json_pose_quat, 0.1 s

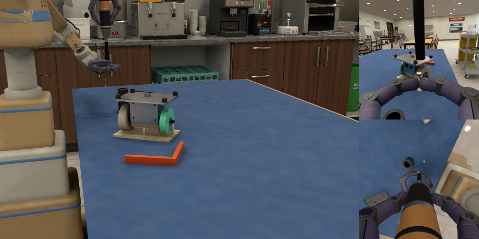R 302 -56 1102, 0 0 -100, -95 -31 0, 30, tips 0 -24 146, 0 23 146. L 305 -61 929, 17 -99 0, -99 -17 0, 0, tips 0 7 130, 0 -7 130. Base. Camera 155 -1482 1139, 27 92 -27, 96 -28 0
{"right": {"position": [0.302, -0.056, 1.102], "rotation": [0.000, -0.809, 0.588, 0.002], "gripper": 0.030, "thumb": [0.000, -0.024, 0.146], "index": [0.000, 0.023, 0.146]}, "left": {"position": [0.305, -0.061, 0.929], "rotation": [0.455, 0.543, -0.456, 0.539], "gripper": 0.000, "thumb": [0.000, 0.007, 0.130], "index": [0.000, -0.007, 0.130]}, "base": [0.000, 0.000, 0.000]}

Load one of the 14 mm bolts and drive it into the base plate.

{"right": {"position": [0.304, -0.057, 1.098], "rotation": [0.002, -0.713, 0.702, -0.002], "gripper": 0.015, "thumb": [0.000, 0.002, 0.135], "index": [0.000, -0.012, 0.129]}, "left": {"thumb": [0.000, 0.001, 0.126], "index": [0.000, 0.002, 0.124]}}
